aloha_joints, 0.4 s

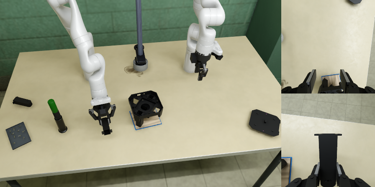R joints -8 29 -27 114 34 25 -34, 527 -240 126, 30 5 -95, 14 -99 -1, 29. L joints 41 9 33 103 -5 69 -97, 408 246 281, 0 0 -100, 100 0 0, 53. Camera 1292 -143 1121, -68 7 -73, 12 99 -1
[0.722, 0.158, 0.573, 1.798, -0.090, 1.212, -1.697, 0.62, -0.148, 0.506, -0.466, 1.994, 0.589, 0.438, -0.601, 0.34]

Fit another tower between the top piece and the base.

[0.723, 0.157, 0.573, 1.798, -0.089, 1.212, -1.698, 0.62, -0.208, 0.388, -0.451, 2.215, 0.744, 0.026, -0.479, 0.23]
